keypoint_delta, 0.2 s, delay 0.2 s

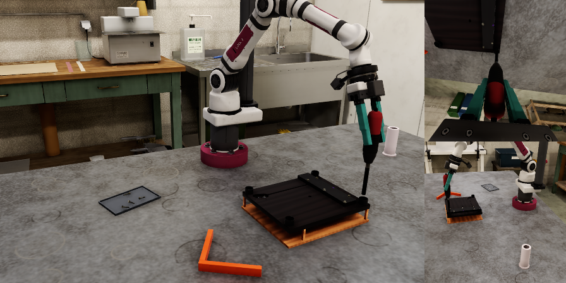R 387 311 876, 17 92 -34, 90 0 44, 34. Camera 537, 0 34 94, 100 0 0

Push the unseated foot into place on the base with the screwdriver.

R470485479528500514468500483
